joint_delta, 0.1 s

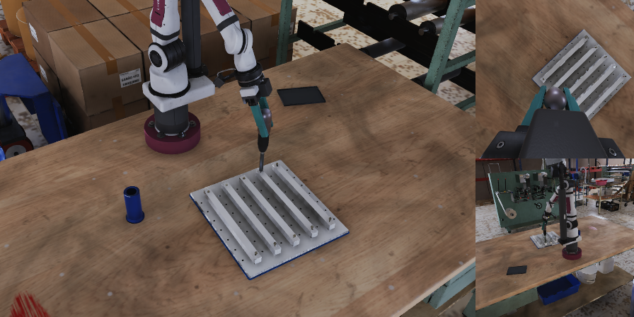R joints -15 0 135 8 32 -42, 306 115 185, 27 21 -94, 59 -81 -1, 34. Camera 1101 -553 968, -61 45 -65, 57 82 3

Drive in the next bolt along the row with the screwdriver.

R500505505508488498466
